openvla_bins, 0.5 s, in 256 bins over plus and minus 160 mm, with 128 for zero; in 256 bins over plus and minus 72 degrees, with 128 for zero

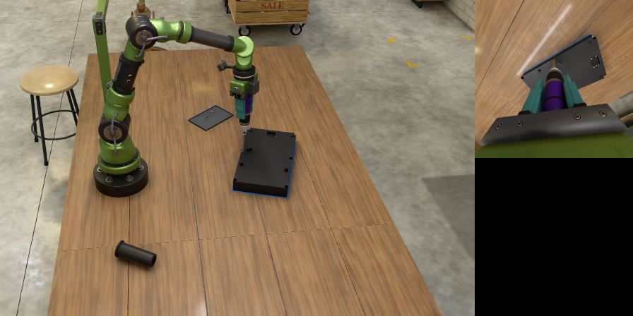R 22 -148 1735, 1 81 58, 49 -51 71, 38. Camera 1902, 3 -79 -61

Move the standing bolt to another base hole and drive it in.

127 128 128 127 156 150 79
